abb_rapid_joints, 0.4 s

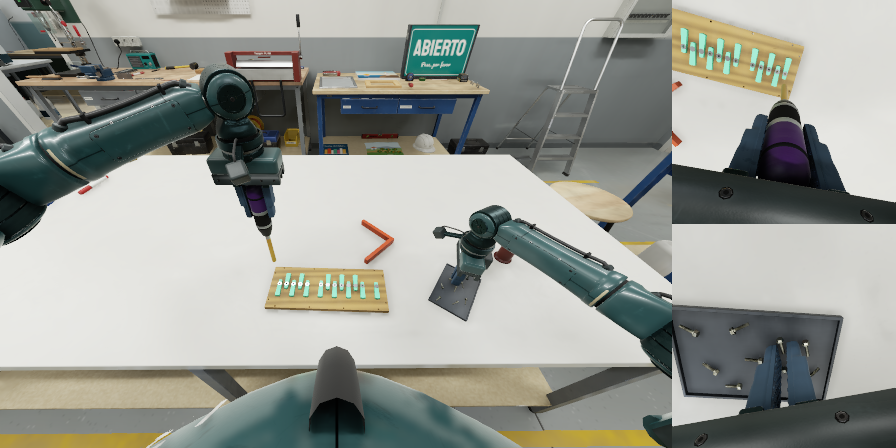R joints 46 48 -54 84 62 -87 138, 488 -330 15, 0 0 -100, 94 -35 0, 8. L joints 91 36 -77 97 92 -104 61, 473 151 267, 2 0 -100, 0 100 0, 32. Torso joints 379. Base. Head 0 42. Camera 113 0 554, 74 0 -67, 0 -100 0
T_ROB_R: MoveAbsJ [45.6,48.4,-54.2,83.8,62.5,-86.8,137.5], vmax, fine, tool0;
T_ROB_R: g_MoveTo 7.8;
T_ROB_L: MoveAbsJ [90.8,36.2,-76.6,97.1,92.0,-103.6,61.1], vmax, fine, tool0;
T_ROB_L: g_MoveTo 32.4;
Set_torso [378.9];
Set_base [0.0,0.0,0.0];
Set_head [0.1,42.0];

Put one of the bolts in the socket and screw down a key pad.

T_ROB_R: MoveAbsJ [45.5,48.3,-54.2,83.6,62.4,-86.6,137.5], vmax, fine, tool0;
T_ROB_R: g_MoveTo 0.0;
T_ROB_L: MoveAbsJ [91.0,36.1,-76.5,96.8,92.1,-103.9,61.1], vmax, fine, tool0;
T_ROB_L: g_MoveTo 0.0;
Set_base [0.0,-0.1,0.0];
